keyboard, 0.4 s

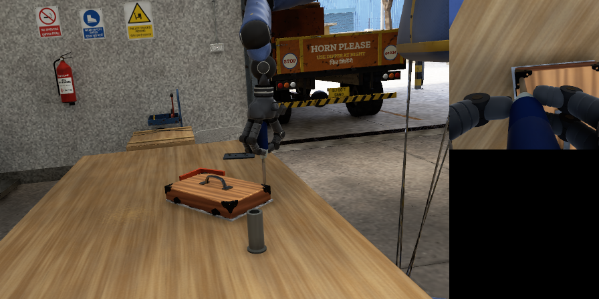R 100 297 1193, -5 100 -1, -79 -5 -61, 20, tips 0 -22 157, 15 18 160, -15 22 160. Base. Camera 1222, -2 23 97, 100 8 0

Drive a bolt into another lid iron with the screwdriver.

> f1 w1 x15
